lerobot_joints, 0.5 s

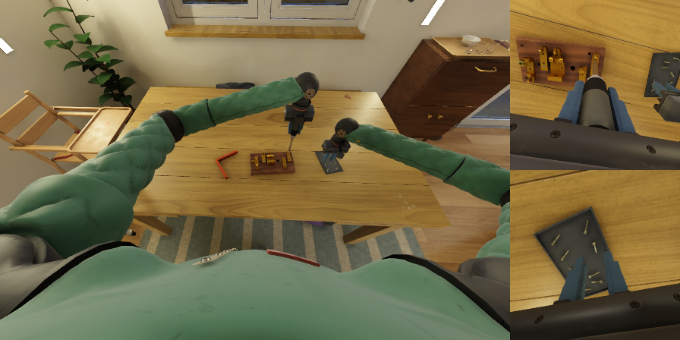R joints 48 59 -71 108 -115 80 -136, 671 -354 51, -1 0 -100, -7 100 1, 25. L joints 64 13 -75 98 65 -101 79, 699 -151 214, 0 0 -100, 0 -100 0, 31. Torso joints 777. Camera 135 -2 762, 54 3 -84, 4 -100 0
{"right_j1.pos": 48.3, "right_j2.pos": 59.1, "right_j3.pos": -71.0, "right_j4.pos": 107.8, "right_j5.pos": -115.2, "right_j6.pos": 79.5, "right_j7.pos": -136.4, "right_grip.pos": 22, "left_j1.pos": 64.5, "left_j2.pos": 13.1, "left_j3.pos": -74.7, "left_j4.pos": 97.6, "left_j5.pos": 65.4, "left_j6.pos": -101.1, "left_j7.pos": 78.8, "left_grip.pos": 28, "t1.pos": 777.3}

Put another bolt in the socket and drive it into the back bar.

{"right_j1.pos": 47.8, "right_j2.pos": 59.0, "right_j3.pos": -71.2, "right_j4.pos": 107.5, "right_j5.pos": -115.8, "right_j6.pos": 78.5, "right_j7.pos": -137.0, "right_grip.pos": 26, "left_j1.pos": 64.5, "left_j2.pos": 13.1, "left_j3.pos": -74.6, "left_j4.pos": 97.7, "left_j5.pos": 65.5, "left_j6.pos": -101.1, "left_j7.pos": 78.8, "left_grip.pos": 19, "t1.pos": 777.4}
